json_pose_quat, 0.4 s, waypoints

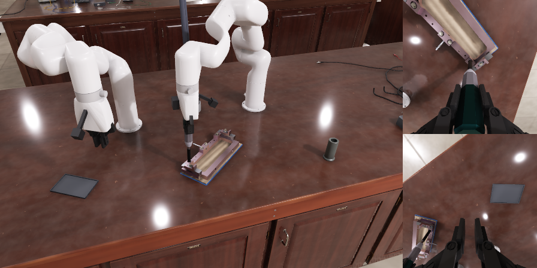R 530 -427 270, 0 0 -100, -50 -87 0, 16. L 450 -125 213, 0 -1 -100, 100 -4 0, 29. Camera 1365 -339 839, -78 23 -58, 28 96 0
{"right": {"position": [0.530, -0.427, 0.270], "rotation": [0.002, -0.966, 0.259, -0.001], "gripper": 0.016}, "left": {"position": [0.450, -0.125, 0.213], "rotation": [0.001, 0.721, 0.693, -0.004], "gripper": 0.029}}

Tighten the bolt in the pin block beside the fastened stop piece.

{"left": {"position": [0.448, -0.124, 0.207], "rotation": [-0.003, 0.720, 0.693, -0.004], "gripper": 0.000}}
